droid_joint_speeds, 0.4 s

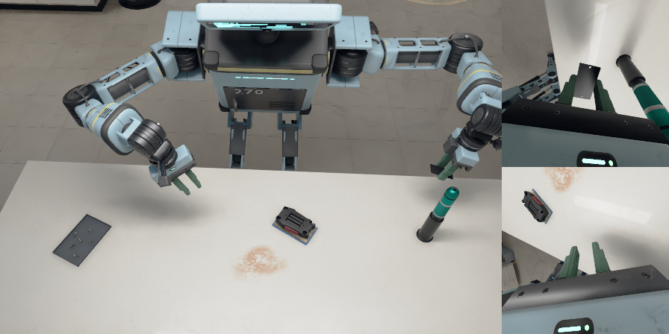R joints 106 55 -65 114 -80 84 32, 472 -188 170, 0 41 -91, 44 -82 -37, 26. L joints 112 98 -77 107 106 -91 -89, 364 520 153, 1 -23 -97, 99 -13 4, 33. Torso joints 356. Base. Camera 1127 16 1073, -63 -4 -78, -6 100 0

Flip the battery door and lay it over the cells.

[-0.25, 0.03, 0.23, -0.06, 0.25, -0.36, -1.51, 0.77, 0.02, -0.16, 0.13, 0.07, 0.49, 0.04, 0.32, 1.00, -0.001, 0.000, 0.000, 0.000]
